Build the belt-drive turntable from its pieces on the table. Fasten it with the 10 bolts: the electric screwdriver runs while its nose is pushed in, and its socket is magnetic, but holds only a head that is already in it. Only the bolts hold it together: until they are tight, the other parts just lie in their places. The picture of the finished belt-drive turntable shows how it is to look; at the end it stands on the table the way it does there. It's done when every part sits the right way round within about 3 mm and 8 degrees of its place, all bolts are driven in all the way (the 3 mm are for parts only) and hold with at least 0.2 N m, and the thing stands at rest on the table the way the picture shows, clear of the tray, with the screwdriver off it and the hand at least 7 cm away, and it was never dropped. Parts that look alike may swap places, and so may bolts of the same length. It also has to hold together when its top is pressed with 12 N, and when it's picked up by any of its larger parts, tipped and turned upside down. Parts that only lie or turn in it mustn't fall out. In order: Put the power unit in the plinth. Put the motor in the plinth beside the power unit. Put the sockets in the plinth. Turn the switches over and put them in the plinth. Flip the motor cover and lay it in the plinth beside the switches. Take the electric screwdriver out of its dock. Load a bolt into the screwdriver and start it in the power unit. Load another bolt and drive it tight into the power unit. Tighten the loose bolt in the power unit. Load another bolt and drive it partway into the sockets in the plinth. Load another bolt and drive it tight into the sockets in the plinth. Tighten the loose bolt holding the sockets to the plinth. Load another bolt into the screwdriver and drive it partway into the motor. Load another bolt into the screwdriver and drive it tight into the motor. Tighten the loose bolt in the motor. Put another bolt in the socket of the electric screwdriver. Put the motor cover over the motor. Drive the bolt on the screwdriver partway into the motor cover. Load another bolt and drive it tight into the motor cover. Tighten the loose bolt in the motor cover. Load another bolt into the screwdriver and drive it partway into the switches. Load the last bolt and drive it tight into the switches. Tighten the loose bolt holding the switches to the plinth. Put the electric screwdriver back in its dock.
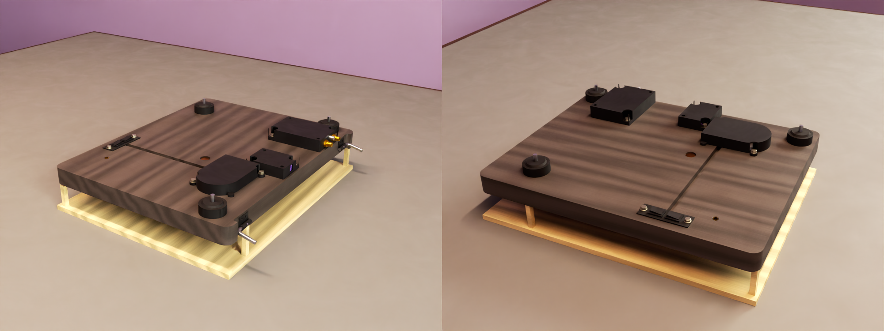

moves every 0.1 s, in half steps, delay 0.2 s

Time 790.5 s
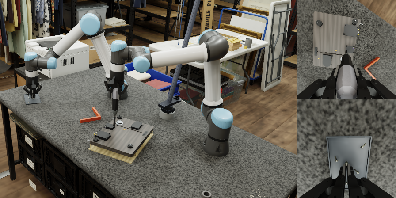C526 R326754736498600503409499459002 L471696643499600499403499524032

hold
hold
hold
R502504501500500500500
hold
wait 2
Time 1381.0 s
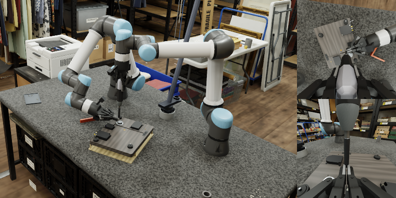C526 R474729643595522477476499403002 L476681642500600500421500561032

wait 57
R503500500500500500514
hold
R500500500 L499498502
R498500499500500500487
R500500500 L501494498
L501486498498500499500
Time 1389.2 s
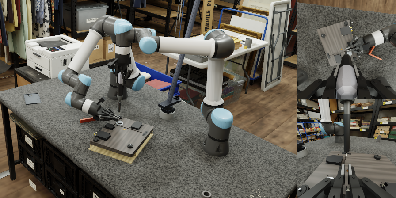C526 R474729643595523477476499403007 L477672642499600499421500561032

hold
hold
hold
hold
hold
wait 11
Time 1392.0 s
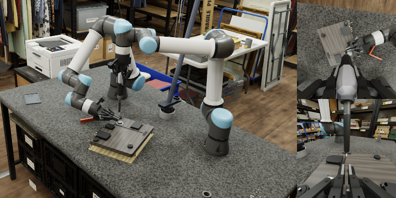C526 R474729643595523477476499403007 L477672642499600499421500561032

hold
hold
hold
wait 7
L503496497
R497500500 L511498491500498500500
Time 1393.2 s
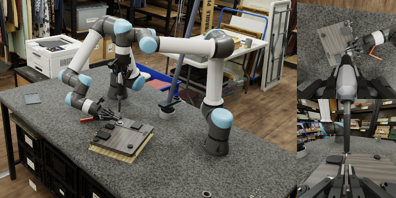C526 R474729643595523477476499403007 L477672642499600499421500561032

R493500502 L521498479500494500500
R489500504 L533498468500492500500
R489500504499500502500 L547498456500492500500
R490500505496498505500 L561498442500490500500
R495500506491496513506 L571498434500486500500
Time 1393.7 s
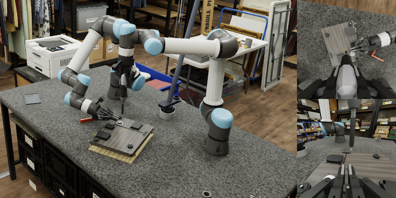C526 R473729643595523477476499403007 L481672638499600500418500558032

R505500504486492525500 L571500434497486500500
R517500505481488534509 L570502436497486500500
R529502507475484544500 L568502437498486499500
R536502508472480553507 L571502434498486499500
R539502507472476556500 L571500432498486499500
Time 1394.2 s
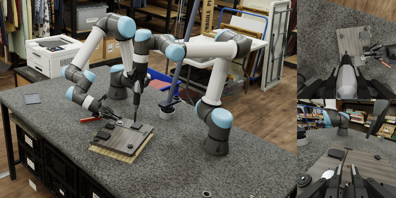C526 R474730644590539480486481403020 L502673619498600499412499547032

R542502507474472554508 L571500432498486499500
R543500509475468553500 L568500432498486499500
R540500509478466552507 L568500432498486499500
R540500509481462552500 L571500432498486499500
R540502509485460551507 L564498439498486499500
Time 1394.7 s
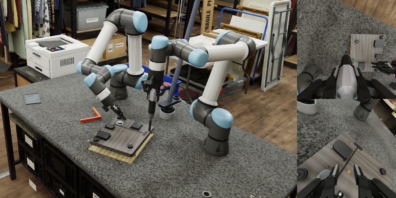C526 R485730646565574486527460412043 L521675601499600499406499534032

R542500507488458550500 L553498448498488499500
R542500507492456552507 L543498460498492499500
R539502505497454548500 L529496473498494499500
R536502505500458543505 L516496485
R530500505501464535500 L507496492
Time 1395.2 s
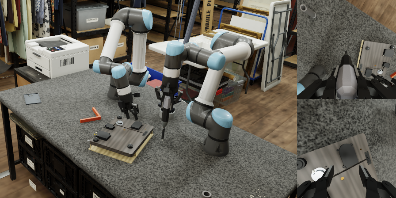C526 R496730648527596495574475438059 L536675587499600499403499524032

R523498504502472528500
R516500503501480520500
R509500502501488511500
hold
R502500501502498501505
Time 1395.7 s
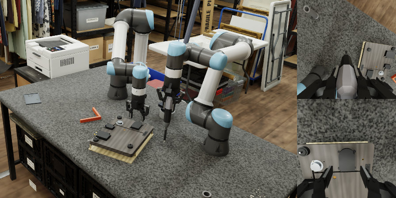C526 R502730649501600499592499461065 L538675585499600498403500523032

R500500500
hold
R500500500500502500497
hold
hold
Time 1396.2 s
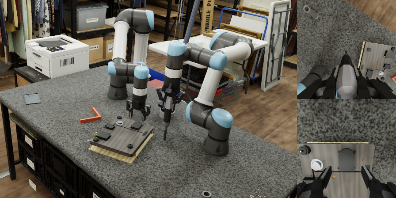C526 R503730649500600500593500462070 L537675585499600498403500523032

hold
hold
hold
hold
hold
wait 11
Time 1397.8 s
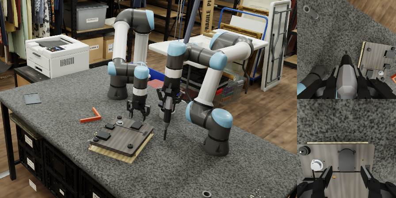C526 R503730649500600500592500462067 L537675585499600498403500523032

hold
hold
hold
hold
hold
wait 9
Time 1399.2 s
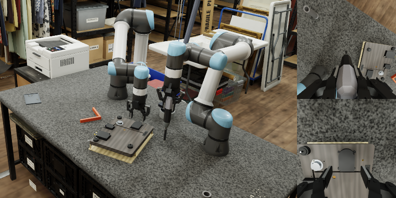C526 R503730649500600500592500462067 L537675585499600498403500523032

hold
hold
hold
hold
hold
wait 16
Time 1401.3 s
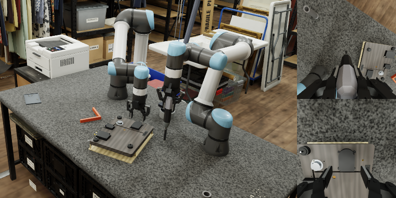C526 R503730649500600500592500462067 L537675585499600498403500523032

hold
hold
hold
hold
hold
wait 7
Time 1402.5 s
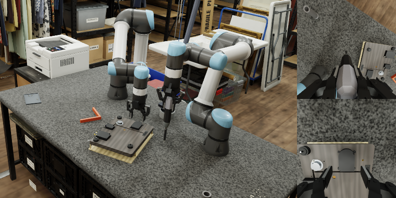C526 R503730649500600500592500462067 L537675585499600498403500523032

hold
hold
hold
hold
hold
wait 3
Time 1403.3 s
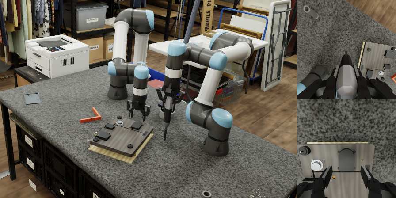C526 R503730649500600500592500462067 L537675585499600498403500523032

hold
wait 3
R500500500500500500497
R500504500
R499512502500498500495
R499524502
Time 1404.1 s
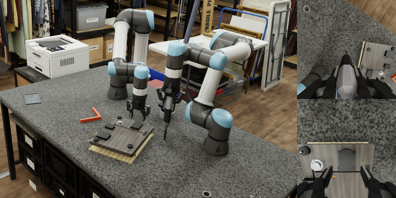C526 R503730649500600500592500462064 L537675585499600498403500523032

R500532500
R500534500
R500528503498498499500
R500520500
R500514500500500500503
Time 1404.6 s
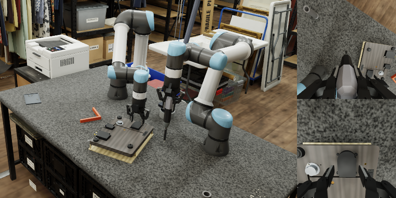C526 R502737649500600500593500462059 L537675585499600498403500523032

R500508500500500500503
R500502500500500500495
R500500500
hold
R500500500500500500460
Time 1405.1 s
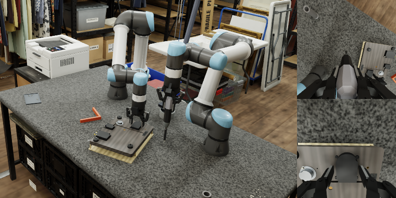C526 R503740649500600500593500463056 L537675585499600498403500523032

R500500500500500500460
R500500500500500500490
R500500500500500500490
R500500500500500500490
hold
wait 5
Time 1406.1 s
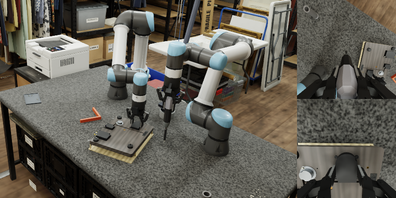C526 R503740649500600500593500463048 L537675585499600498403500523032

hold
hold
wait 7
R500496500
R500492500
R500488500
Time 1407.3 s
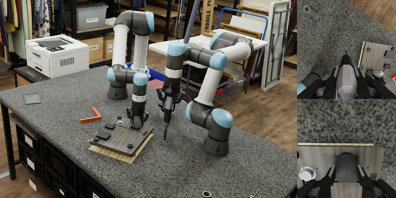C526 R503740649500600500593500463048 L537675585499600498403500523032

R496486502
R489482501
R477480501
R462478504
R445480505
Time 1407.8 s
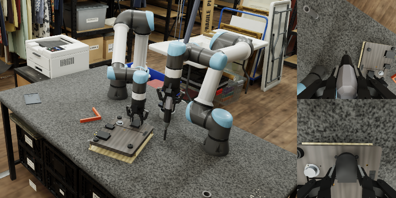C526 R501737650500600500593500463048 L537675585499600498403500523032

R428482506
R424488508
R429494505500502503500
R443500501500502503500
R460508503
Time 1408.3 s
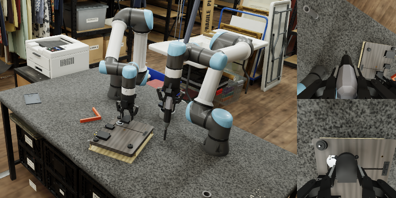C526 R487732651501600499593499463048 L538675585499600499403500523032

R479514503
R492518501
R497516500
R500512500
R501506498
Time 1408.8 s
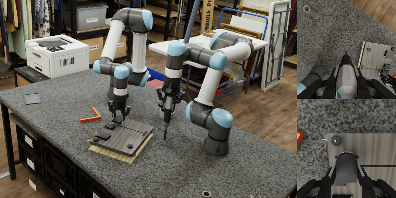C526 R476734652500600500593500462048 L537675585499600498403500523032

hold
R500500500
hold
hold
hold
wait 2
